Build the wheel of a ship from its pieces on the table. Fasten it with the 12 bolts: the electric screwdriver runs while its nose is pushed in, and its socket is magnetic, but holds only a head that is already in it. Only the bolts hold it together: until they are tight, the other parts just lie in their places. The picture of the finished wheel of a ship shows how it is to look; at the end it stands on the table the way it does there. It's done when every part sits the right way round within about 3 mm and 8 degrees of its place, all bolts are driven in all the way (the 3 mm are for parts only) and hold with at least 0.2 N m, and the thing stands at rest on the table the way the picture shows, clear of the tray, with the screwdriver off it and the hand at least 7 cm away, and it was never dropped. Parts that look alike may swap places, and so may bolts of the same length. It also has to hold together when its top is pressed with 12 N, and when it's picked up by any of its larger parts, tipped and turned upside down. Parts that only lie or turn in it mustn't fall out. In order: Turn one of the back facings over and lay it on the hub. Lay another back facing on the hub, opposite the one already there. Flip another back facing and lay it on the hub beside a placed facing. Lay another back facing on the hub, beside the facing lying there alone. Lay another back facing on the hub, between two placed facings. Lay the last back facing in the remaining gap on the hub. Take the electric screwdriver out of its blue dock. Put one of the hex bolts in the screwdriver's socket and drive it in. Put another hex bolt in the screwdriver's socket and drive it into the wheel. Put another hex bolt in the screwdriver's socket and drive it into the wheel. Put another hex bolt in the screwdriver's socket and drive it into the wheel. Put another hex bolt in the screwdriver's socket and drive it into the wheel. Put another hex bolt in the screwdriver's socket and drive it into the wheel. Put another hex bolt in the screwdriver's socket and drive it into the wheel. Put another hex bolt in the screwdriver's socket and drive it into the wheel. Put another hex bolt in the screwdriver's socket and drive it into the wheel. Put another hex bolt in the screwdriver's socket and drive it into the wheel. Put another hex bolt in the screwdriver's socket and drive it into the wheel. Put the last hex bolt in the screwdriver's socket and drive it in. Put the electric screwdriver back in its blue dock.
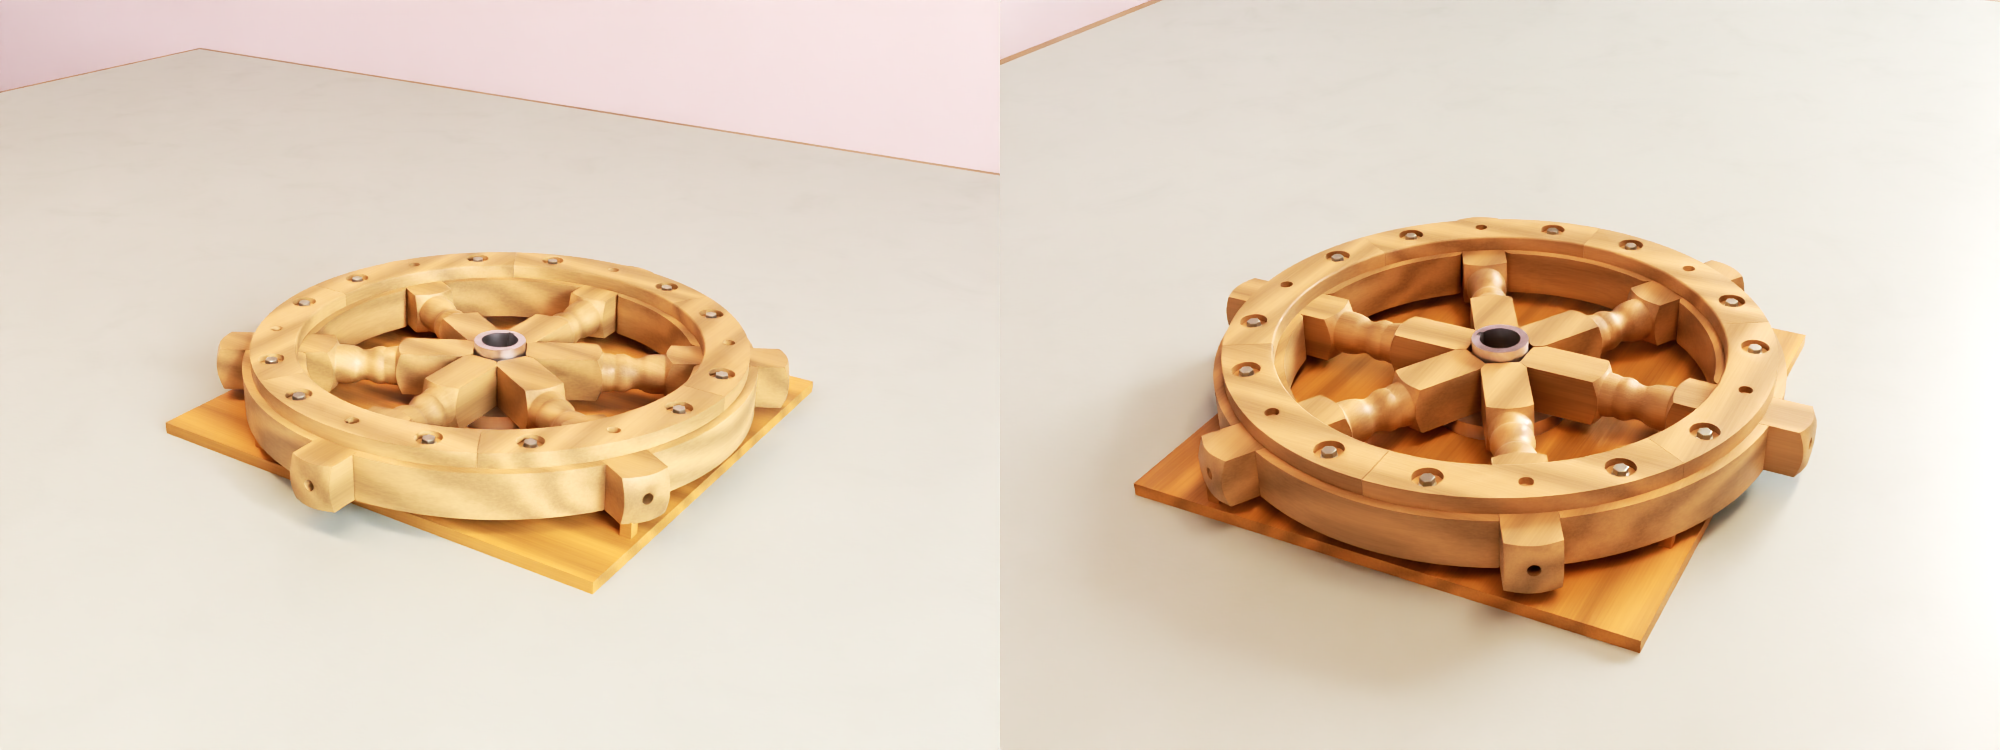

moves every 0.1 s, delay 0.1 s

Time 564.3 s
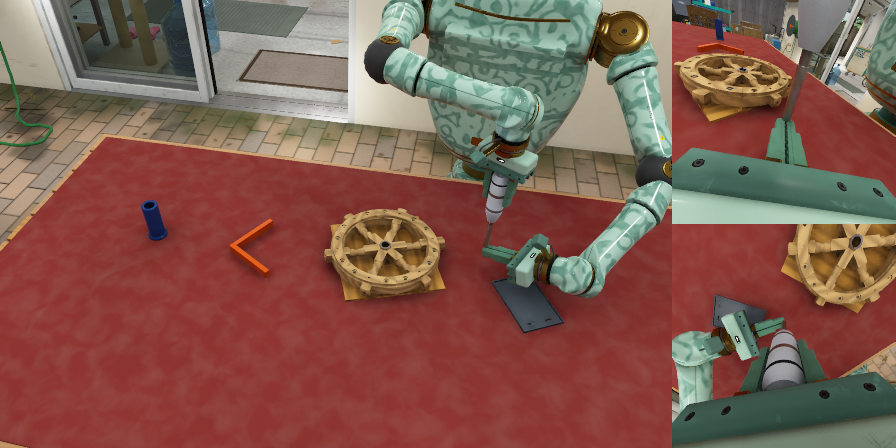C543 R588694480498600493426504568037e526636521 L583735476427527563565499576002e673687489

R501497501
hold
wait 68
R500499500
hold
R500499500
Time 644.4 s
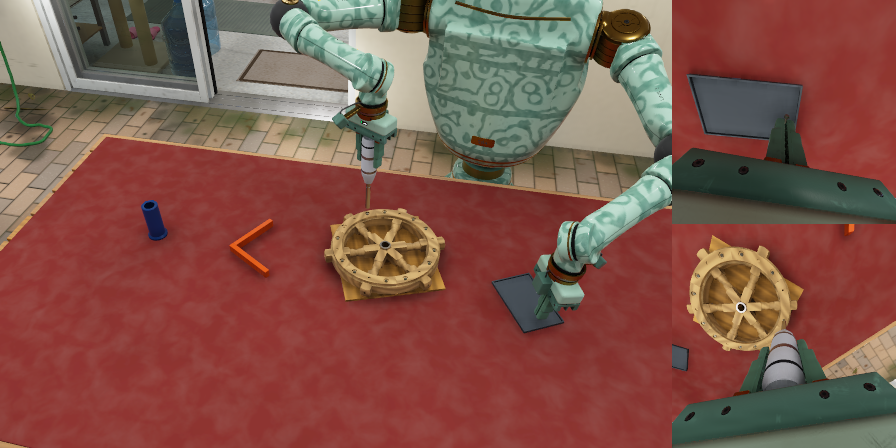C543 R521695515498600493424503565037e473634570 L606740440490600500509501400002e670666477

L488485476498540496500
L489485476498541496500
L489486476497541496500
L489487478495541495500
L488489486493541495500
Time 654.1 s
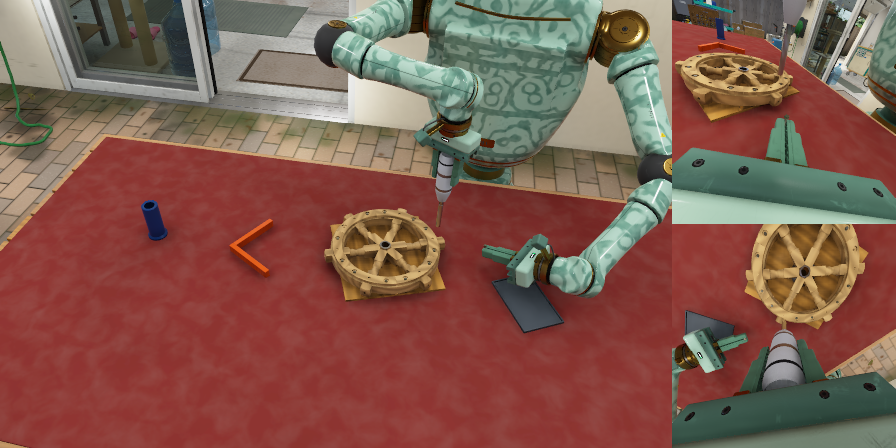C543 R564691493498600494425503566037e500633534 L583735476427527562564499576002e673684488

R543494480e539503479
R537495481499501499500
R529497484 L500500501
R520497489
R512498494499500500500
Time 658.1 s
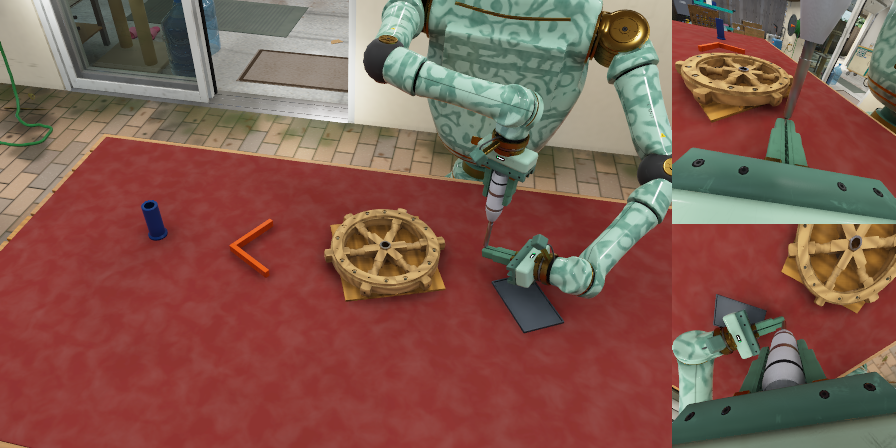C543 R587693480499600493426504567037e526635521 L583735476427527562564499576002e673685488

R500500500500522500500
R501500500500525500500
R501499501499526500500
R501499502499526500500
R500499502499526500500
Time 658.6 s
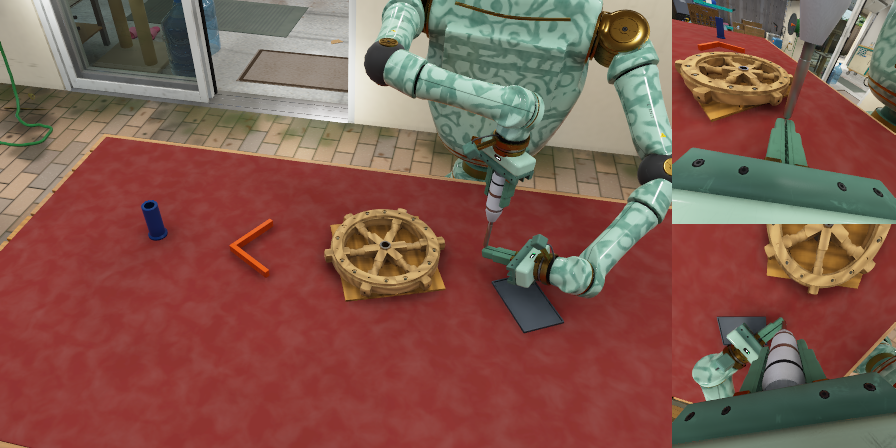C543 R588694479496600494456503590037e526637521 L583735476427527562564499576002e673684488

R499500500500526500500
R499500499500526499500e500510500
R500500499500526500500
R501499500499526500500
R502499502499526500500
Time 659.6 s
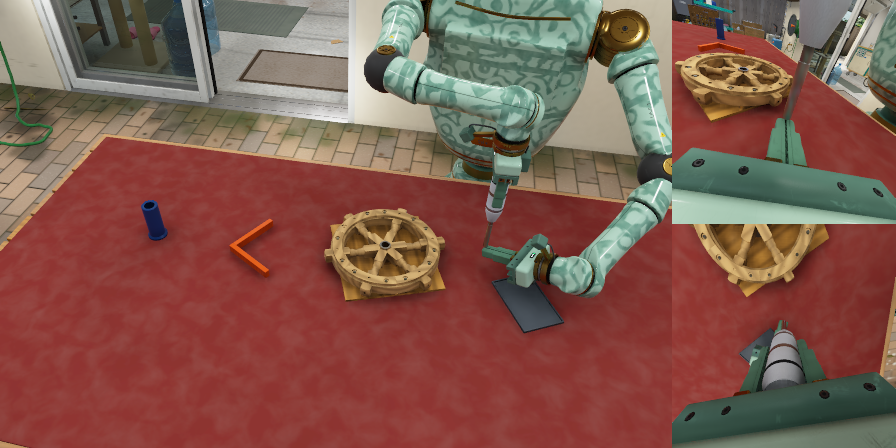C543 R588694478493600497513504599037e526641521 L583735476426527562564499576001e673684488

R500498501499472500500
R501498501499472501500
R500498501499472500500e500497500
R500498501500472500500 Le501503501
R499498501500473500500
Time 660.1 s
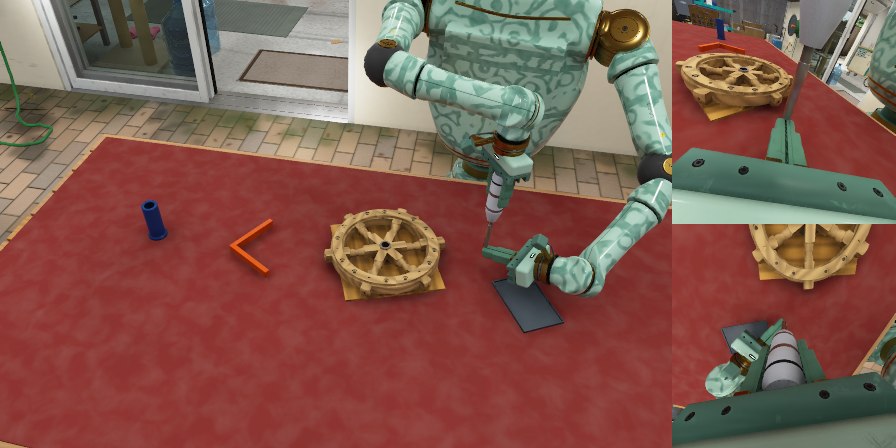C543 R588694479495600494463504593037e526638521 L583735476426527562564499577001e673684488

R500498500500474500500
R500498500500473500500
R500498501500478500500
R500499502500492500500
R501499501500503500500
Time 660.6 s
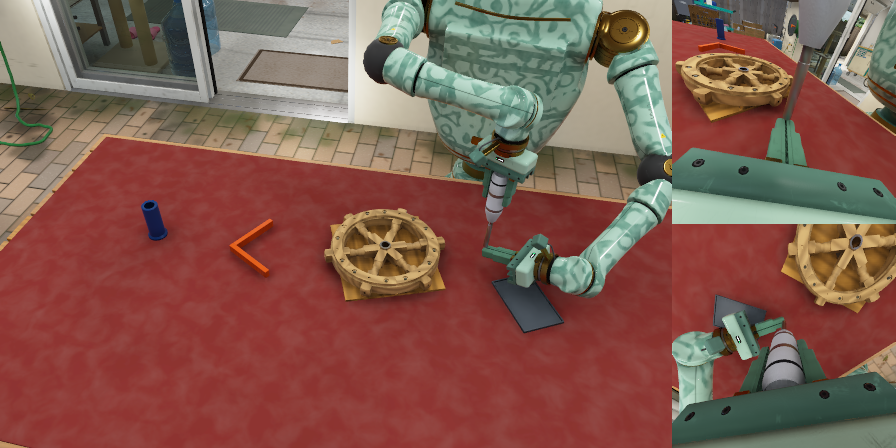C543 R587694480499600493425504565037e526636521 L583735476426527562564499577001e673685488

R500500501
R500499501
R500498501
R500496501
hold
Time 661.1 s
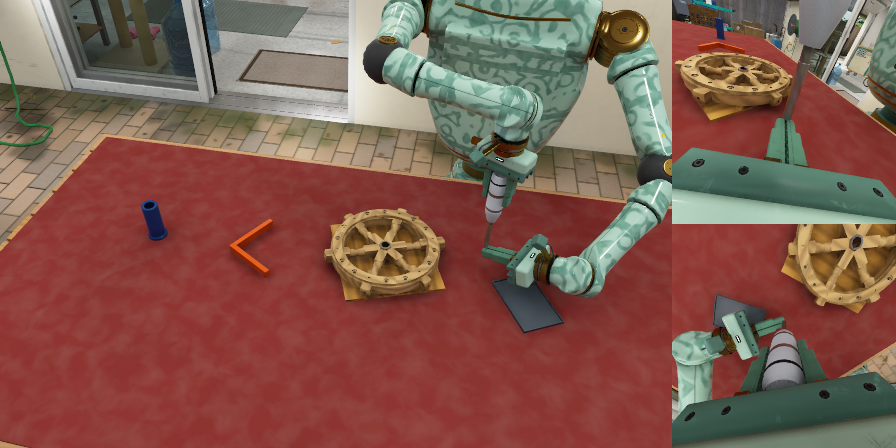C543 R587694480499600493426504567037e526636521 L583735476427527562565499576002e673685488

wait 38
R500498501
R500499501
hold
hold
L500500501500500500515
L500500501500500500508
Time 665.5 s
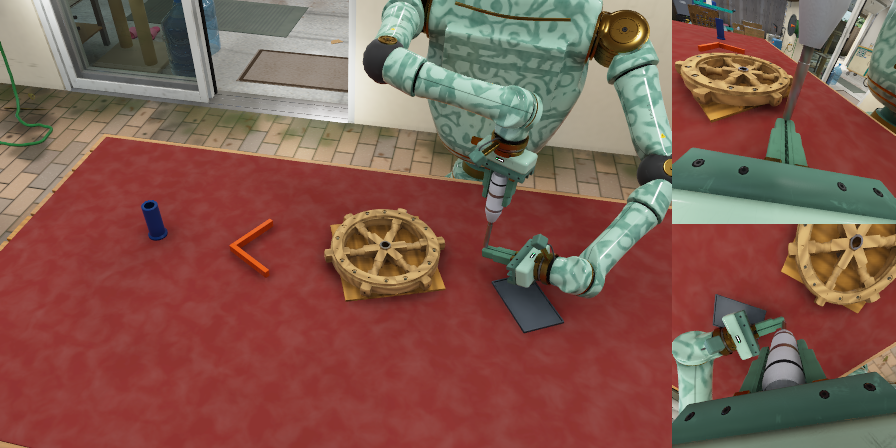C543 R587694480499600492426504567037e526636521 L583735476427527562564499576003e673685488

hold
R500499500
hold
hold
R500497501 L501499499
R501495501 L504499498
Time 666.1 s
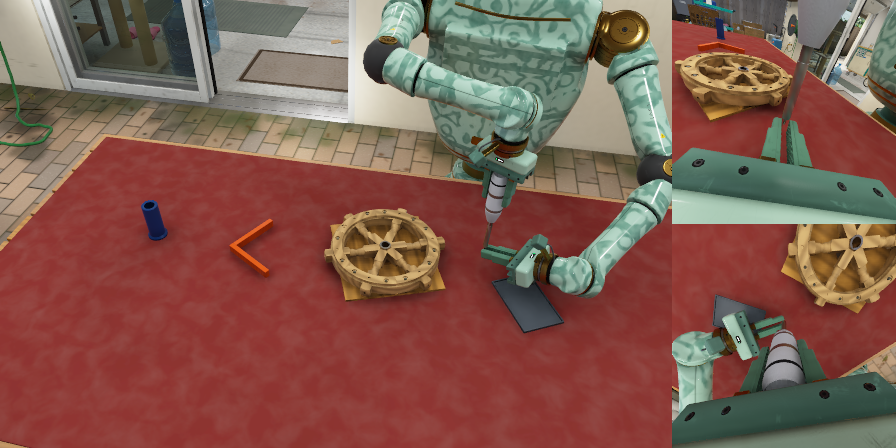C543 R587694480499600493426504567037e526636521 L583735476427527562564499576009e673685488

R499493502 L508499496499500499500
R494491503 L513499494498500498500
R485490505 L520498494496500496540
R475490508 L529496496493500492540
R466492511 L537494500490500487539
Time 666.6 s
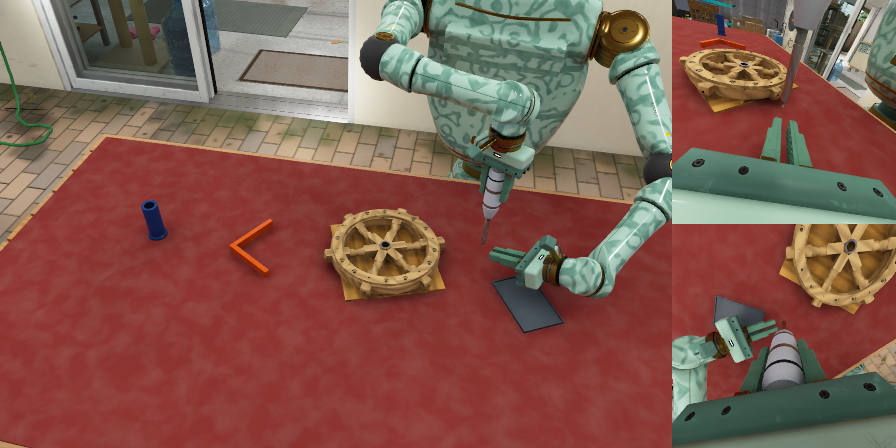C543 R584691481499600493426504567037e523634522 L589735474427531561564499577021e677683488

R458494512 L543492504487501483500
R453495513 L547490507484501481500
R450496513e460499523 L549489508483500481500
R450497514 L551489509483500480500
R450498514 L552489508484501479500
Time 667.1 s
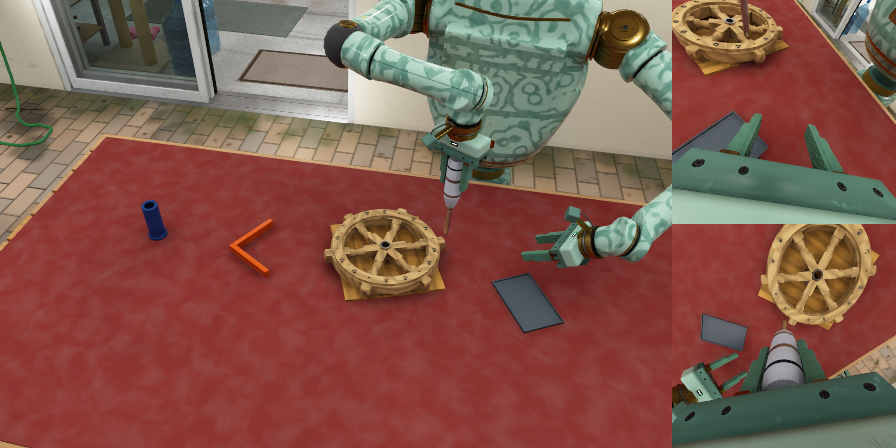C543 R562689487499600492426505567037e503632532 L612731475442565549564500577060e701667490

R451498514 L552488507484501479500
R452498514 L552488506484501480500
R452499514 L553487506484500480500
R452500513 L553486506484500479500
R452503513 L550486505484500480500
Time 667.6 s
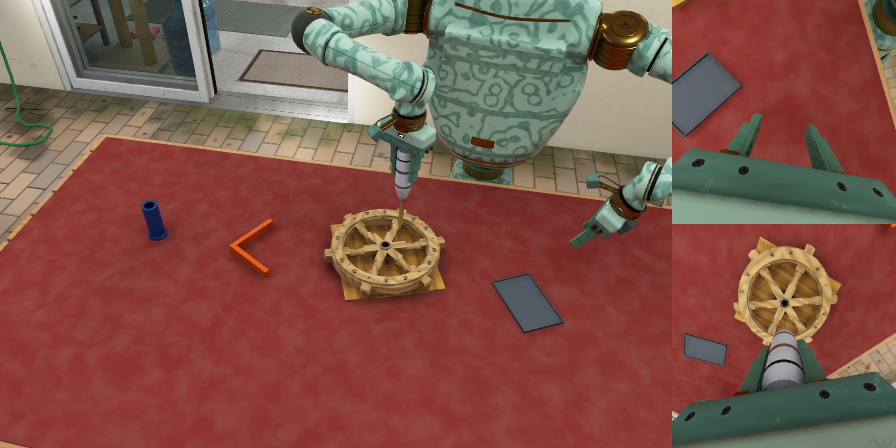C543 R537689495499600492426504567037e486631548 L640725478471592525564500577060e718651501

R452507514 L544487504486500482500
R454509513 L536489504489500485500
R460509512 L525492503493501489500
R469508509500500501500 L515495501496501493500
R479505506 L507498500498500497500
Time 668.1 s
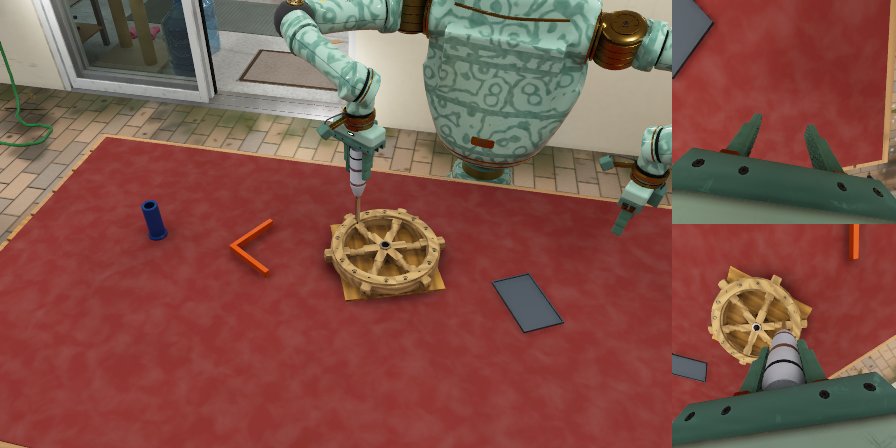C543 R513693502499600492426504567037e476632564 L661718480498600502564499577060e727643512

R488502504
R495500502
R499499501
hold
hold
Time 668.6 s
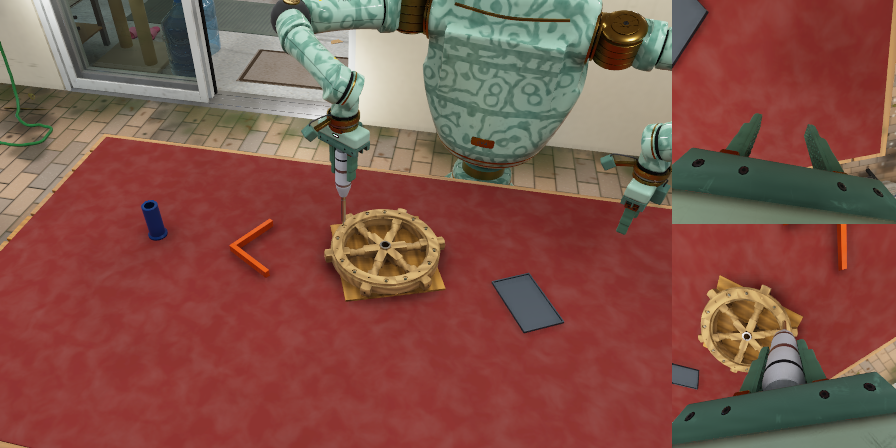C543 R506695503498600493426504567037e474633568 L663717480501600500564499577060e727643512

hold
hold
hold
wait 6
R501500501
R501502501
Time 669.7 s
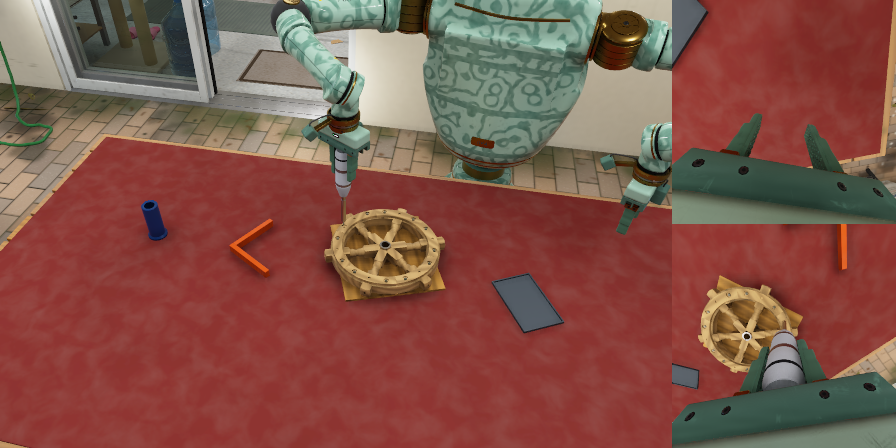C543 R506695503498600493426504567037e474633568 L663717480501600501564499577060e727643512

R501503501
R500504501
R500504501
R500503501
R501501501
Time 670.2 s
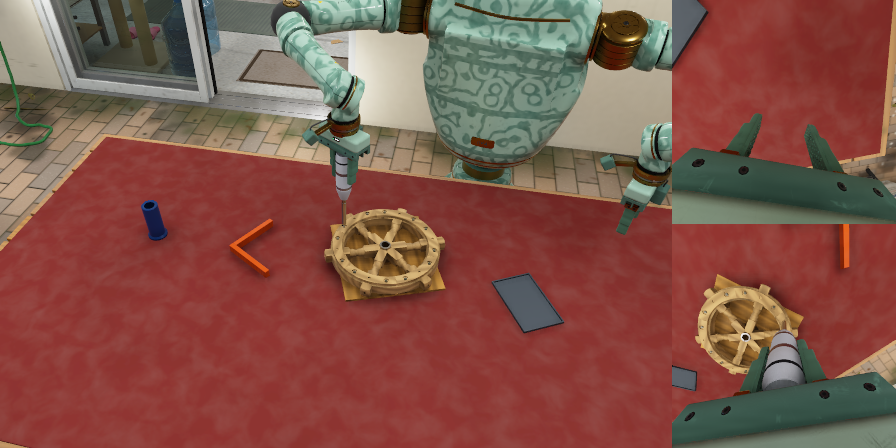C543 R507698504498600493426504567037e474634568 L663717480501600501564499577060e727643512

R502499501
R501498502
R499498503
R498498501
R498499499
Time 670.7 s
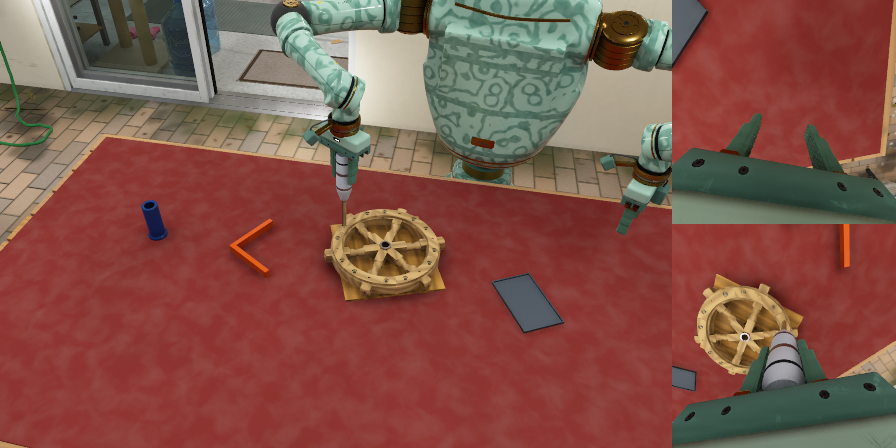C543 R507698504498600492426504567037e474635568 L663718480501600501564499577060e727643512

R500499498
R502498498
R503497500
R502498503
R499498504
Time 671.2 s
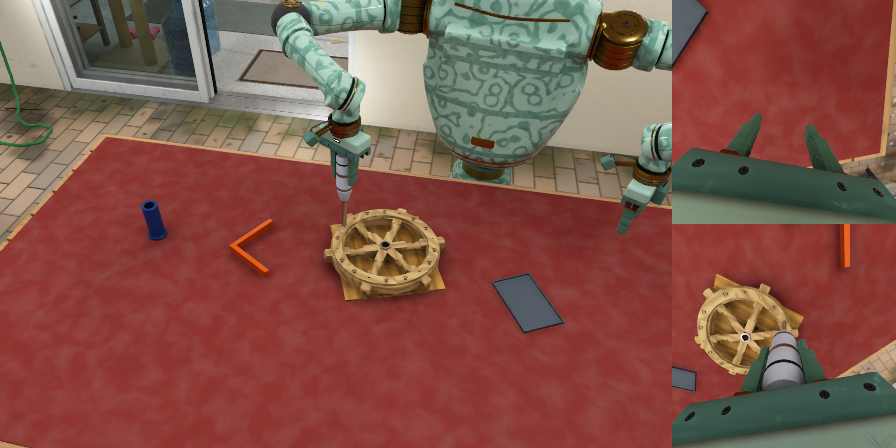C543 R507698503498600493426503567037e474635567 L663717480501600501564499577060e727643512

R497498502
R498498499
R500499497
R501499498
R502499501
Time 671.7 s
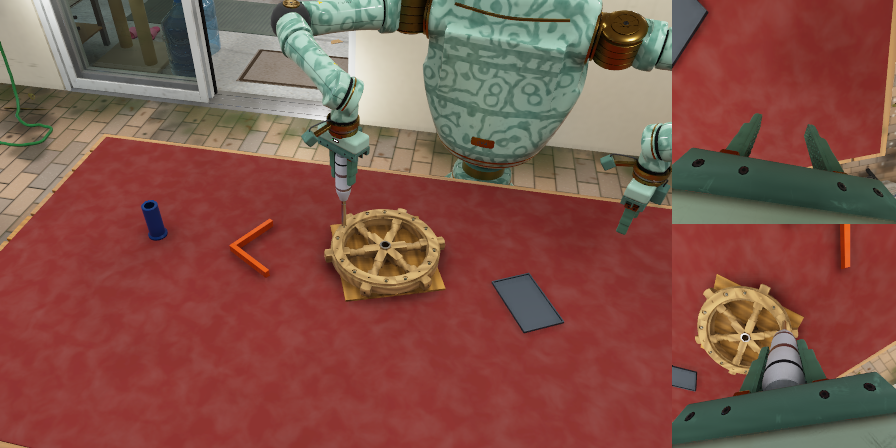C543 R506698503499600493426504567037e474635568 L663717480501600501564499577060e727643512

R501499502
hold
R500499501
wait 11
R500499501
R500500501
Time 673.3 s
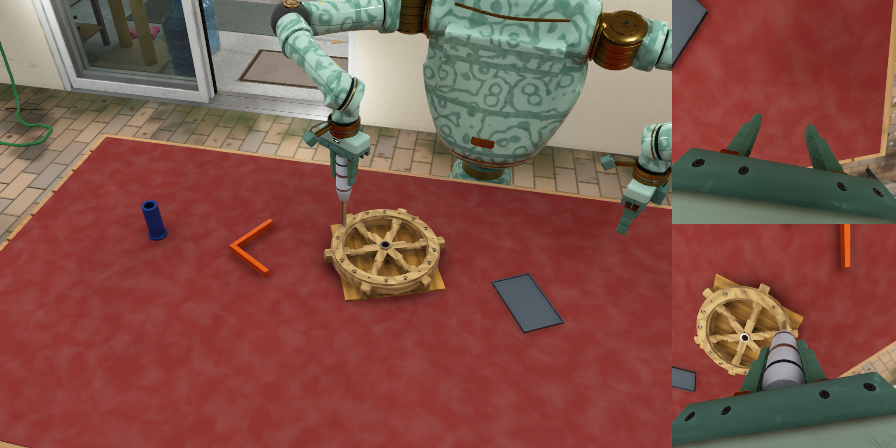C543 R507699504498600493426504567037e474635568 L663717480501600501564499577060e727643512

R500501500
R500502500
R500502500
R500503501
R500504501
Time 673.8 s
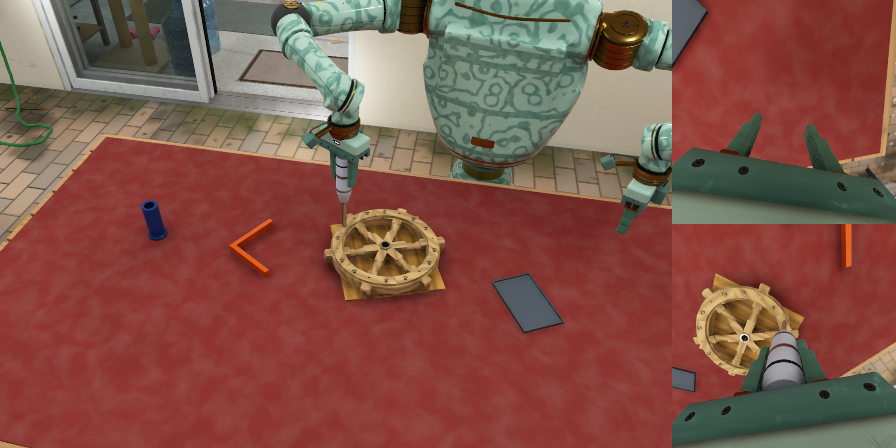C543 R507700504498600493426504567037e474635568 L663717480501600500564499577060e727643512

hold
R499503501
hold
hold
hold
